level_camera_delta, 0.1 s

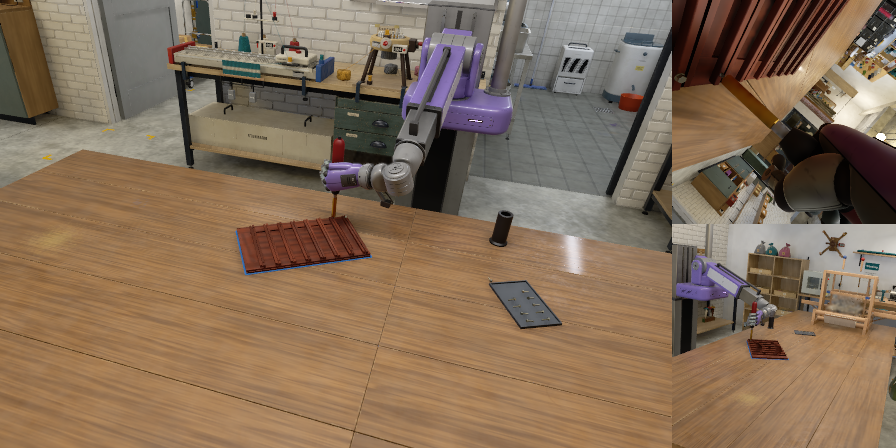R 1 530 1153, -40 8 91, -89 19 -41, 0, tips 36 64 103, 19 32 74, 5 29 74, -8 26 69, -19 28 66. Base. Camera 663, 3 52 86, 100 -5 0

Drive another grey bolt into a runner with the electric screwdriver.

R501501500499500500500t498501499i501499497m500500500r500500499l501501486 B500500500
